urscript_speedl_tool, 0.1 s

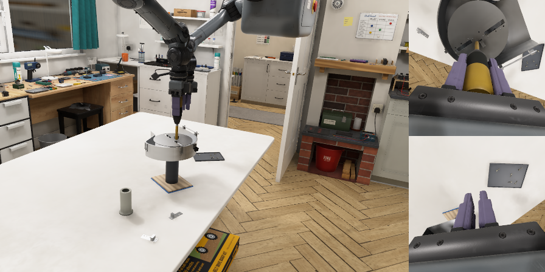R -67 400 1542, 0 100 0, 91 0 42, 13. L -84 342 1251, 1 100 0, 16 0 99, 36. Base. Camera 652, 2 33 94, 100 -6 0

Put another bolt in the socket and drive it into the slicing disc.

speedl(in_tool([0.000, 0.000, 0.000, 0.00, 0.00, 0.00]), a=5) # right
rq_move(221) # right
speedl(in_tool([0.000, 0.000, 0.000, 0.00, 0.00, 0.00]), a=5) # left
rq_move(181) # left
set_base([0.000, 0.000, 0.00])
